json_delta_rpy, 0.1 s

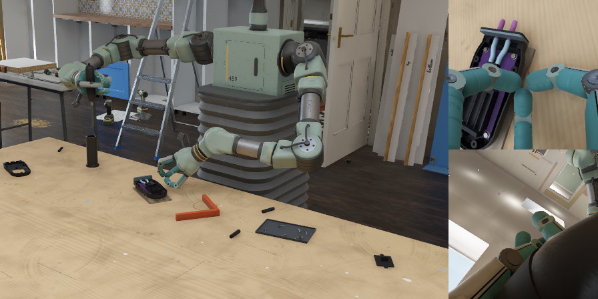R 430 -358 305, 26 97 1, -97 26 2, 27, tips 0 27 135, 12 12 155, -17 10 156. L 426 -82 41, 20 -75 -63, -96 -27 1, 7, tips 0 12 133, 10 -6 132, -10 -6 132. Base. Camera 1780 1125 689, -78 -56 -29, -59 81 3

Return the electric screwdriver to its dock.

{"right": {"position": {"x": 0.0, "y": -0.2, "z": -0.4}, "rotation": {"roll": -0.2, "pitch": -0.5, "yaw": -0.1}, "grip": 0.21}, "left": {"grip": 0.06}}
